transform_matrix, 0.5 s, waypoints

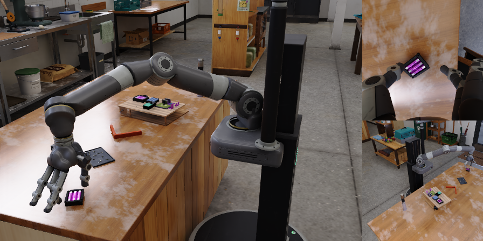R 519 563 61, 0 0 -100, 20 98 0, 91, tips 0 -58 176, 30 120 161, 0 56 178, -30 125 157. Base. Camera -206 1396 751, 34 -86 -39, -93 -36 -2
matrix: -0.979 0.205 0.000 0.519 0.205 0.979 0.004 0.563 0.001 0.004 -1.000 0.061; gripper: 0.091; thumb: 0.000 -0.058 0.176; index: 0.030 0.120 0.161; middle: 0.000 0.056 0.178; ring: -0.030 0.125 0.157
base: 0.000 0.000 0.000

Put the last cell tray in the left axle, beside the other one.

matrix: -0.940 -0.341 -0.001 0.530 -0.341 0.940 0.006 0.544 -0.001 0.006 -1.000 0.054; gripper: 0.092; index: 0.030 0.125 0.156; middle: 0.000 0.057 0.178; ring: -0.030 0.124 0.157
